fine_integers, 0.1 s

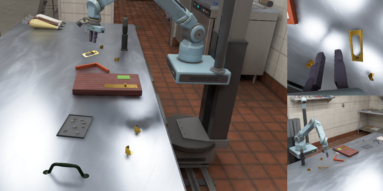R 664 22 117, 12 13 -99, 74 -67 0, 19. Base. Camera 566 1741 586, -12 -90 -43, -99 10 7
66429,2181,11686,-28000,-12425,-2422,1935,0,0,0

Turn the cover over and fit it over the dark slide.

66505,1855,10358,-28084,-12226,-2494,1942,3,1,1
